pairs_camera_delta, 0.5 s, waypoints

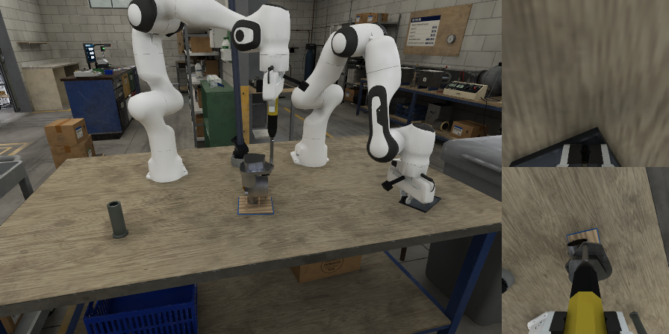R 72 -195 912, 1 92 40, -22 39 -89, 30. L 585 120 1072, 1 92 40, -21 -39 90, 6. Camera 1325, -1 -92 -40

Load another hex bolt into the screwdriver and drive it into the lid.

R: position x=-1 y=+2 z=+1 rotation rx=-0.1 ry=+0.0 rz=+0.0 grip=-30 | L: position x=+19 y=-2 z=+3 rotation rx=-0.1 ry=+0.1 rz=+0.0 grip=+2
